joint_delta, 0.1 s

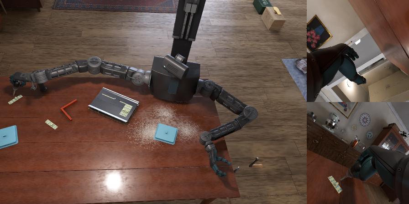R joints 34 100 -38 45 40 -45 64, 256 -1055 175, 0 -56 -83, 1 -83 56, 27, tips 15 27 124, 21 69 125, 4 69 124, -12 66 122. L joints 80 67 -93 125 -10 -86 8, 577 390 114, 42 91 0, -91 42 0, 75, tips 15 -2 125, 21 -92 126, 4 -92 125, -12 -92 122. Torso joints 175. Base. Camera 1141 -77 1419, -60 -2 -80, -15 99 8

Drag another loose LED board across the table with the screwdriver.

R485480532496441474531485t504534486i499475490m501491497r500501500 L499499500501500499500501t500500500i500500500m500500500r500500500 B500500500
